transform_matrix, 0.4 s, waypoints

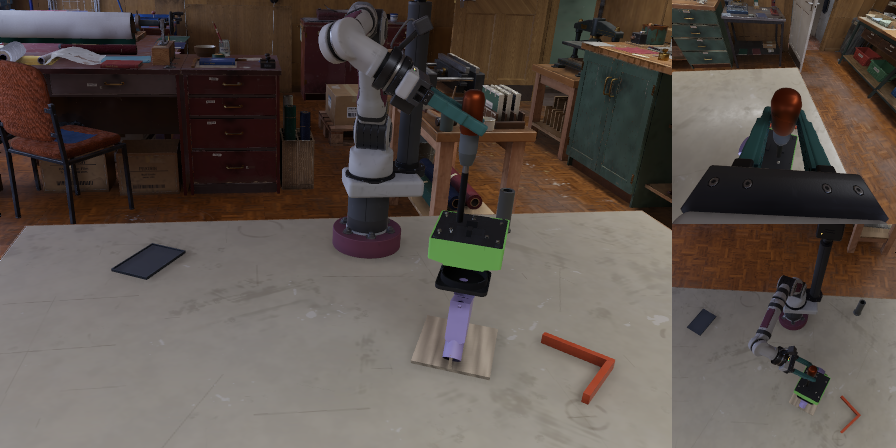R 481 64 433, 22 85 -47, 97 -24 1, 34. Camera 1390 -289 674, -91 14 -40, 14 99 3
matrix: 0.107 0.971 0.215 0.481 0.461 -0.240 0.854 0.064 0.881 0.008 -0.474 0.433; gripper: 0.034

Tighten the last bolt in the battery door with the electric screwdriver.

matrix: 0.105 0.971 0.214 0.480 0.462 -0.238 0.854 0.060 0.881 0.009 -0.474 0.431; gripper: 0.000
